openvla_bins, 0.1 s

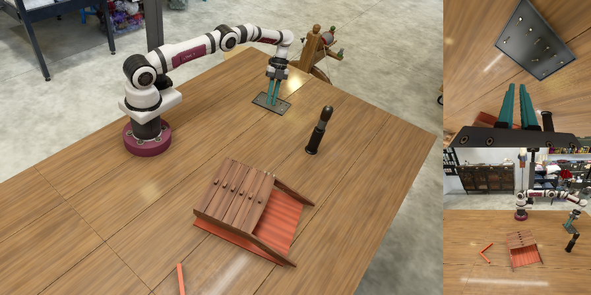R 200 -186 1271, -16 92 35, 98 11 15, 10. Camera 829, 8 -69 -72

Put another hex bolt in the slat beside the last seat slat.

130 121 139 143 153 141 32
